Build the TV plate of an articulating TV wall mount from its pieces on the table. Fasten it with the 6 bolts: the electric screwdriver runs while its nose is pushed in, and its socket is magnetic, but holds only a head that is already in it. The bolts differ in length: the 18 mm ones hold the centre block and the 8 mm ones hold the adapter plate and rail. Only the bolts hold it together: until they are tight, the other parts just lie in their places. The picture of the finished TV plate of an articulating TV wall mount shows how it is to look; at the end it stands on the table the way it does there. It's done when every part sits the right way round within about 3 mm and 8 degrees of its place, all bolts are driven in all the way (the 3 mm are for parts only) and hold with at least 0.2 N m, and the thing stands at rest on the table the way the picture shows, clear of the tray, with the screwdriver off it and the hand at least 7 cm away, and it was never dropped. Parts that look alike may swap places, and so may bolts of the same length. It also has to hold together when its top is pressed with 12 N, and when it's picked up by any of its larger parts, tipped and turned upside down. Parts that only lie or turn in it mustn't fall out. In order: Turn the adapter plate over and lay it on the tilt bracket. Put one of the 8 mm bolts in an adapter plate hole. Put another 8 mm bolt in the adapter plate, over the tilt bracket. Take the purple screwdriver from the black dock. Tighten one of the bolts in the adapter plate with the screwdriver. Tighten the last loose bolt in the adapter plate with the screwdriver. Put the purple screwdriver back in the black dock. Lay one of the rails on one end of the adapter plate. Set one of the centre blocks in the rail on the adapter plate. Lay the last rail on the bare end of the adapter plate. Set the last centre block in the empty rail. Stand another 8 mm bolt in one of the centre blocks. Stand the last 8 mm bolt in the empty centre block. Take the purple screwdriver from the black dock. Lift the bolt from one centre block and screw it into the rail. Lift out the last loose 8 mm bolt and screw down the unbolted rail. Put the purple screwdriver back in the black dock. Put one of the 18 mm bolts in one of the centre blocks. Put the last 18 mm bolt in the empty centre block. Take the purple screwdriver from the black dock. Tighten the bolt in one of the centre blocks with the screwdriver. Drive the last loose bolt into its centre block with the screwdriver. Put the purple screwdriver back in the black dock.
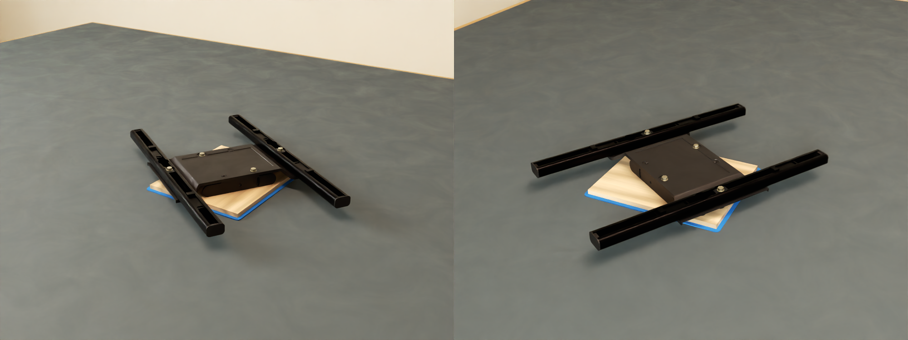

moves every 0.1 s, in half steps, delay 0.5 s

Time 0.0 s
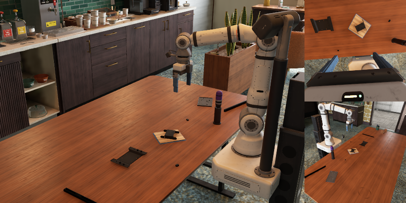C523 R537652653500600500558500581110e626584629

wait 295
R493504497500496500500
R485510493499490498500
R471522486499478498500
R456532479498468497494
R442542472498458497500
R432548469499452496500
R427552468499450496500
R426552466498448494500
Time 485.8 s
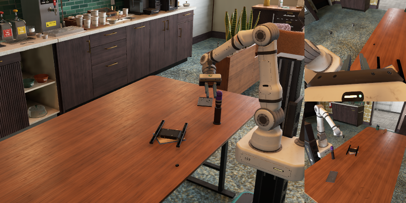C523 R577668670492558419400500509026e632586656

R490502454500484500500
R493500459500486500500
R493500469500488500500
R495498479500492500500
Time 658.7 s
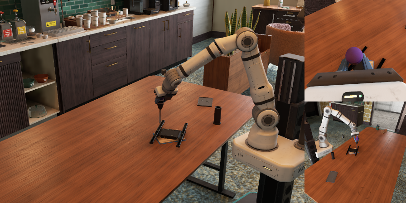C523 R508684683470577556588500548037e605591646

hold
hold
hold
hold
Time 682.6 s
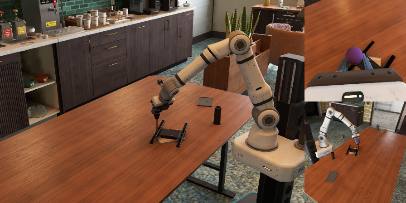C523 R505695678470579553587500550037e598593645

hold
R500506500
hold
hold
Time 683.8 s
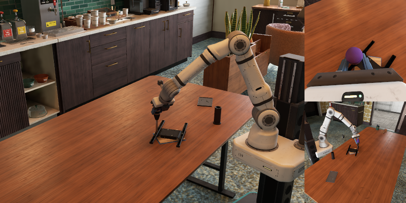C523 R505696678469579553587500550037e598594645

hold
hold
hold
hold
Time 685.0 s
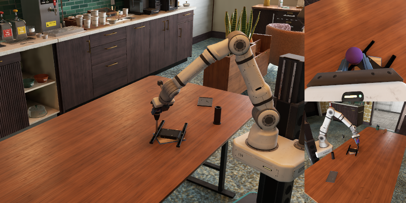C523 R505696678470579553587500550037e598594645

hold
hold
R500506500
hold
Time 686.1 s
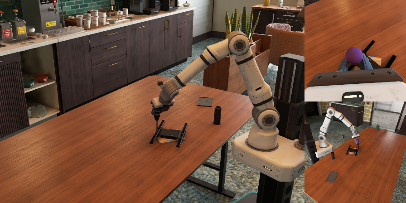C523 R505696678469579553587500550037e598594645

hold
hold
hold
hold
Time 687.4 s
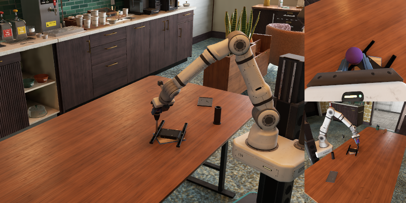C523 R505696678469579553587500550037e598594645

hold
hold
hold
hold
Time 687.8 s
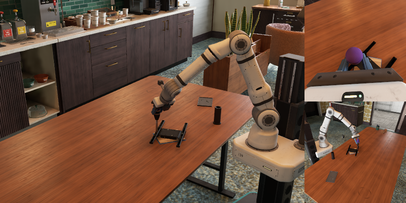C523 R505696678466579551583500556037e600593646

hold
R500498500
R500496500
R500492500
R500490500
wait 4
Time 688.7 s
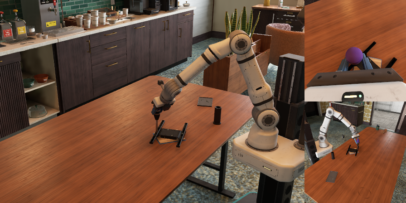C523 R505696678466579551583500556037e600593646

hold
hold
hold
hold
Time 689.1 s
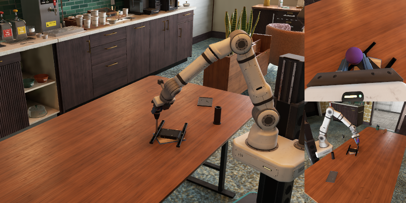C523 R505695678466579551583500556037e600593646

hold
hold
hold
hold
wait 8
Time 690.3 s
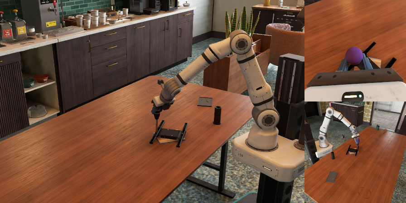C523 R505695678466579551583500556037e600593646

hold
hold
hold
hold
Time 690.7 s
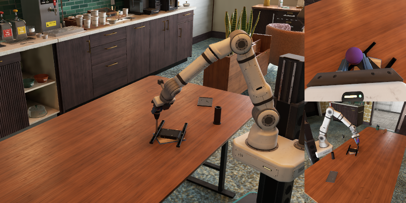C523 R505695678466579551583500556037e600593646

hold
hold
hold
hold
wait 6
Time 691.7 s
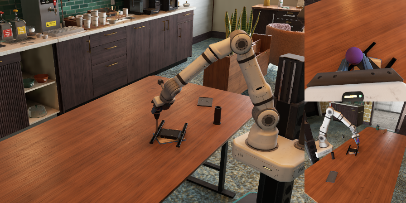C523 R505695678466579551583500556037e600593646

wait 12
R502496499
R502494499
R501486497
R500480500
R504474499
R513472501
R530474498500502500500
R549480497
R569482494502504499500
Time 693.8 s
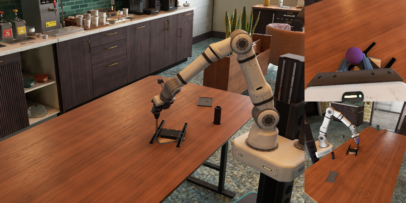C523 R505693677466579551583500556037e601592646

R584484491502506499500
R591488491500506500500
R594494491500506500500
R585500492
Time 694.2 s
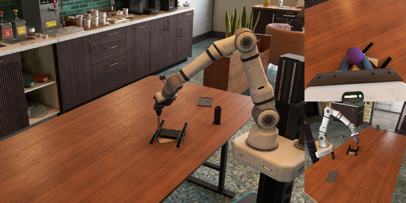C523 R511688677466579551583500555037e608590645

R573506493502504499500
R553512495500504500500
R534512496
R515512497
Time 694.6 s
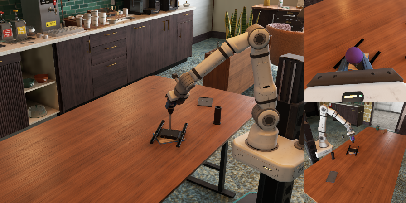C523 R526686675468579552585500552037e619587645

R506510498
hold
hold
hold
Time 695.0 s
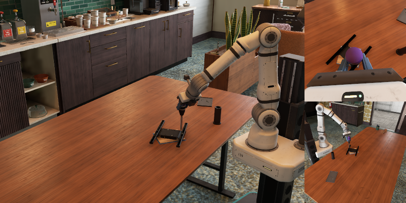C523 R539688674469579553587500550037e630585644

hold
hold
hold
hold
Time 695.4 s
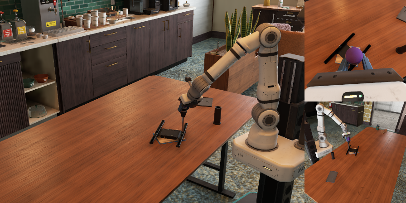C523 R540690674469579553587500550037e631585644

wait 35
R500500500
R500502500
R500504500
R502506499
R501508497
R501508497
R500508500
R500506500
R500504500
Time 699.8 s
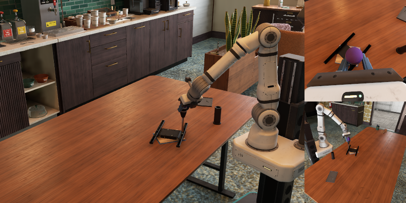C523 R540690674469579553587500550037e630585644

R502504499
hold
R502502499
R500504500
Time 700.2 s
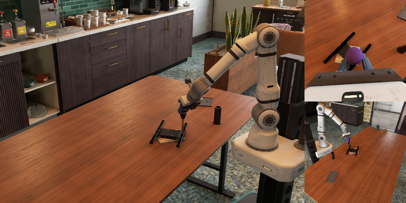C523 R540692673469579553587500550037e629585644

hold
hold
hold
hold
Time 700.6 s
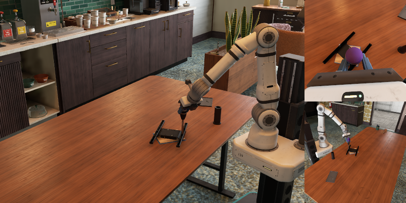C523 R540693673469579553587500550037e628585644

hold
hold
R500500500
R500498500
R500498500
R500496500
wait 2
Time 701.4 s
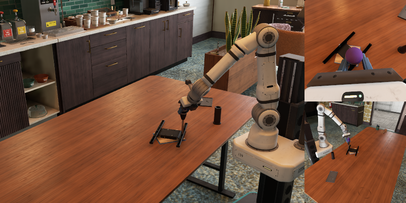C523 R540693673469579553587500550037e628585644

hold
hold
hold
hold
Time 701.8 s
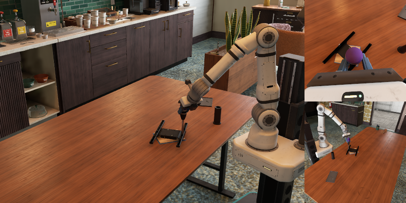C523 R540693673469579553587500550037e628585644

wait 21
R501496502
hold
hold
R500496500
hold
R500492500
R500490500
R500486500
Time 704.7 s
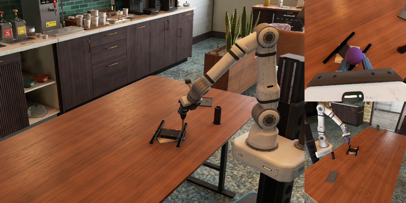C523 R540693673469579553587500550037e628585644

R500486500
R499490498
R497494492
R497496485
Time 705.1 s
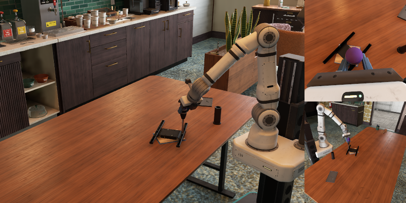C523 R540692674469579553587500550037e629585644

R495498479
R496498476
R496498481
R496498488
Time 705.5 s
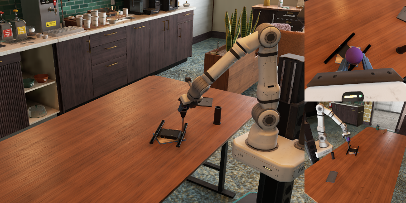C523 R540690674469579553587500550037e630585644

hold
hold
R502498499
hold
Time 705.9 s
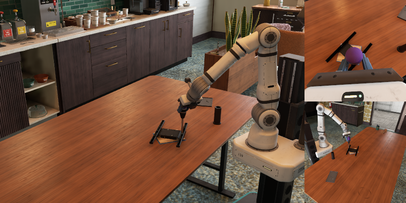C523 R539690670469579553587500550037e629585644

hold
hold
hold
hold
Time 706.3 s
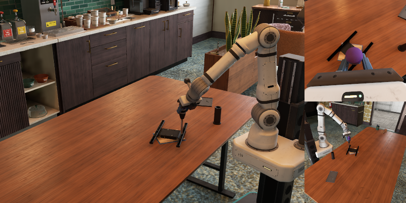C523 R539690668469579553587500550037e629585643

hold
hold
hold
hold
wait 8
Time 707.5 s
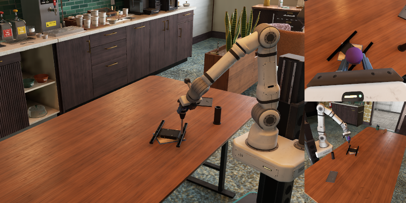C523 R539690668469579553587500550037e629585643

hold
hold
hold
hold
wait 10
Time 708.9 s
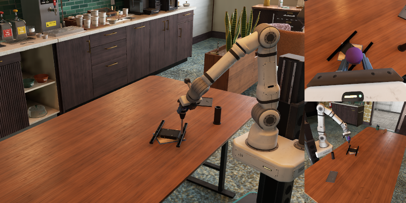C523 R539690668469579553587500550037e629585643

hold
hold
hold
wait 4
R500500500
